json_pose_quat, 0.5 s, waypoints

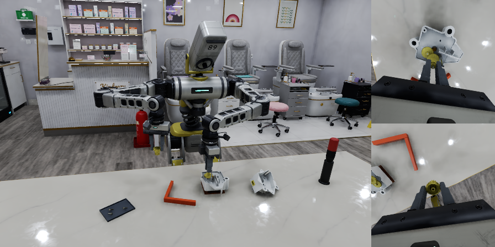R 345 -265 172, 0 0 -100, -31 -95 0, 34. L 454 -54 106, 0 0 -100, 100 5 0, 13. Base. Camera 1327 -342 645, -92 19 -34, 20 98 1
{"right": {"position": [0.345, -0.265, 0.172], "rotation": [0.002, 0.987, -0.159, -0.001], "gripper": 0.034}, "left": {"position": [0.454, -0.054, 0.106], "rotation": [0.002, 0.691, 0.723, -0.001], "gripper": 0.013}, "base": [0.000, 0.000, 0.000]}

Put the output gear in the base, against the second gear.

{"right": {"gripper": 0.024}, "left": {"position": [0.454, -0.054, 0.110], "rotation": [0.001, 0.829, 0.560, -0.001], "gripper": 0.003}}
